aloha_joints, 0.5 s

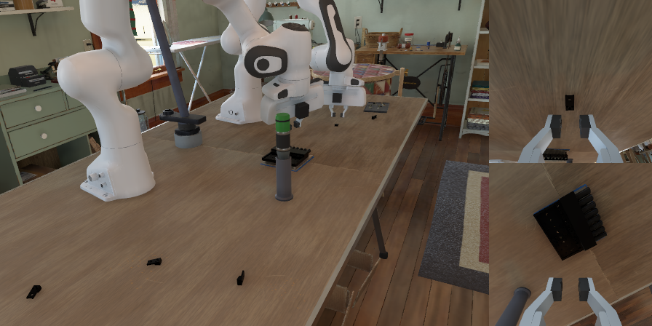R joints -7 13 43 140 4 29 -117, 438 -51 896, -10 16 -98, 52 85 9, 19. L joints 3 15 -6 153 54 19 41, 437 398 803, 3 -23 -97, 100 10 0, 21. Camera 875 -1063 1251, -47 79 -39, 87 49 -6
[0.060, 0.259, -0.102, 2.673, 0.942, 0.327, 0.717, 0.26, -0.124, 0.231, 0.756, 2.452, 0.068, 0.511, -2.044, 0.23]

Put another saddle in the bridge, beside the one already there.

[0.055, 0.308, -0.076, 2.654, 0.992, 0.296, 0.686, 0.26, -0.125, 0.231, 0.756, 2.452, 0.069, 0.511, -2.045, 0.23]
